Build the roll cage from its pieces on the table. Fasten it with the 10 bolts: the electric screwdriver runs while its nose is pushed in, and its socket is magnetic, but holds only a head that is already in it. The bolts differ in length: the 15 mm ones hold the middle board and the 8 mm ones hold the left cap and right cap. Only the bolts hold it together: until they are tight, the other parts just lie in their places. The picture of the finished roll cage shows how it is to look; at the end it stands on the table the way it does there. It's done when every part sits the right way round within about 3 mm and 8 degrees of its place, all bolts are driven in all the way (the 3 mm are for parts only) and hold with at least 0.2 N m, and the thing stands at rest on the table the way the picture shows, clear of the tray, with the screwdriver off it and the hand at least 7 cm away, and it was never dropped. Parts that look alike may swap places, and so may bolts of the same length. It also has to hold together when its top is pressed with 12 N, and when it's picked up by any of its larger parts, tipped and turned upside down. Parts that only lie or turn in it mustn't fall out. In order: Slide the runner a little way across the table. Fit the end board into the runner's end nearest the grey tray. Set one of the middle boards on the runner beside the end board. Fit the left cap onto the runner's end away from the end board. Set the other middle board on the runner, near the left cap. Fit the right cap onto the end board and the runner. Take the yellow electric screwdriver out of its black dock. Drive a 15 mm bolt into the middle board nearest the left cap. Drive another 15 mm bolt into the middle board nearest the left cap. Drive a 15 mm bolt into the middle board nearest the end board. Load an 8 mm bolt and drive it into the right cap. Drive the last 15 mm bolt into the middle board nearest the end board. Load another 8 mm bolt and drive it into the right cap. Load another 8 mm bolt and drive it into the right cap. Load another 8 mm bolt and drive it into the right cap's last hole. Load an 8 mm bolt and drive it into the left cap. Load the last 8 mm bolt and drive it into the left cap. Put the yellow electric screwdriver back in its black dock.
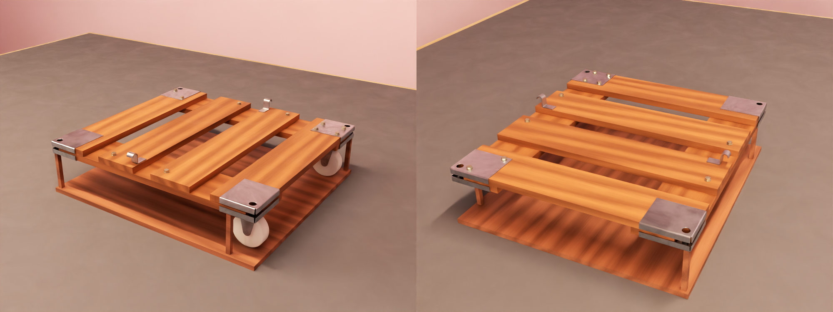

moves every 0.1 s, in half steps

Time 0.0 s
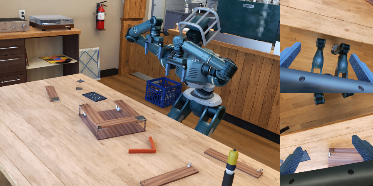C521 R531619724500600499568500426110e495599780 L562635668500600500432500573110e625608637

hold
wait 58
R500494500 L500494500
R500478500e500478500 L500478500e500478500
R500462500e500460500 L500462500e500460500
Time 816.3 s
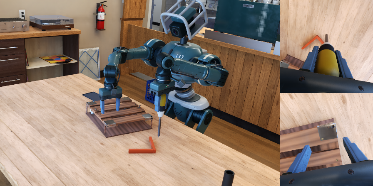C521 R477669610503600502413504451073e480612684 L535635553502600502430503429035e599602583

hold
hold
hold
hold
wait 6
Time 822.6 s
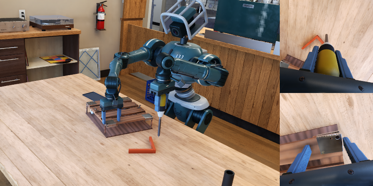C521 R479683608503600502413504451073e482619681 L535635553502600502430503429035e599602583

hold
hold
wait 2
R501504502
R501508502
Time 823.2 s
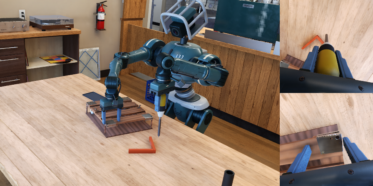C521 R479683608503600502413504450073e482619681 L535635553502600502430503429035e599602583

R501514502
R502518501
R502522501
R502526501
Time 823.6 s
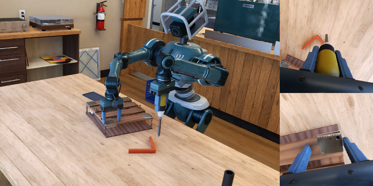C521 R479683608504600502413504451072e482620681 L535635553502600502430503429035e599602583

R502528501
hold
R501530502
hold
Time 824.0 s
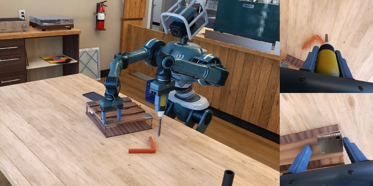C521 R479683608504600502413505451072e483620681 L535635553502600502430503429035e599602583

hold
hold
R502530501
hold
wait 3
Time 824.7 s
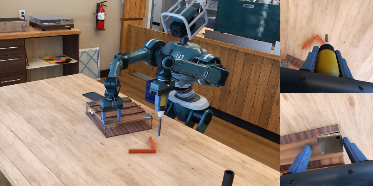C521 R479683608505600502413505451072e483620681 L535635553502600502430503429035e599602583

hold
hold
hold
R502530501499500504488
hold
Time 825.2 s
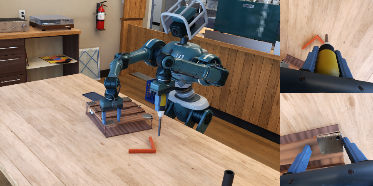C521 R479683608505600502413505451071e483620681 L535635553502600502430503429035e599602583

hold
hold
hold
hold
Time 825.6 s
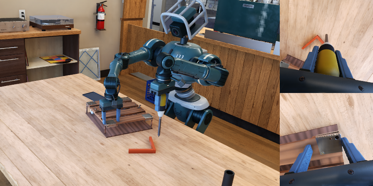C521 R479683608504600502413505451067e483620681 L535635553502600502430503429035e598602583

hold
hold
hold
hold
hold
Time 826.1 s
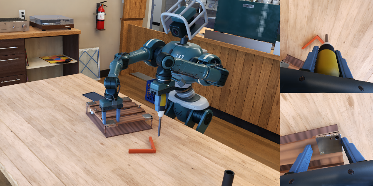C521 R479683608504600502413505451067e483620681 L535635553502600502430503429035e599602583

hold
hold
hold
hold
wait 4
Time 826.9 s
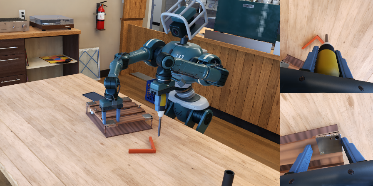C521 R479683608504600502413505451067e483620681 L535635553502600502430503429035e599602583

hold
hold
hold
hold
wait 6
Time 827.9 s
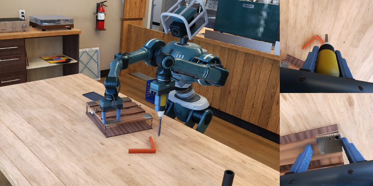C521 R479683608504600502413505451067e483620681 L535635553502600502430503429035e599602583

hold
hold
hold
hold
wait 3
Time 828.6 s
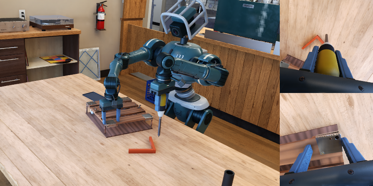C521 R479683608504600502413505451067e483620681 L535635553502600502430503429035e599602583

hold
hold
hold
hold
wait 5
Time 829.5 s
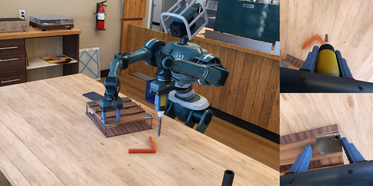C521 R479683608504600502413505451067e483620681 L535635553502600502430503429035e599602583

hold
hold
hold
hold
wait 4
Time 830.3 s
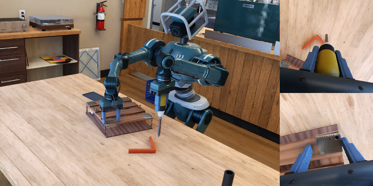C521 R479683608504600502413505451067e483620681 L535635553502600502430503429035e599602583

hold
hold
hold
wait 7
Re492532509
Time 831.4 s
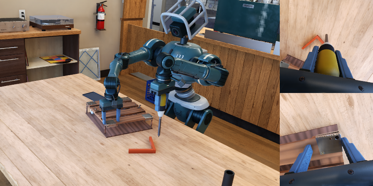C521 R479683608504600502413505451067e483620681 L535635553502600502430503429035e599602583

hold
hold
hold
hold
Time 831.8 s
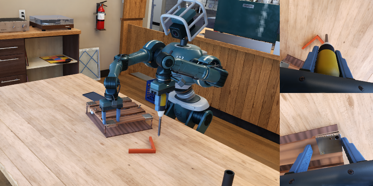C521 R479683608504600502413505451067e483622681 L535635553502600502430503429035e598603584

hold
hold
hold
hold
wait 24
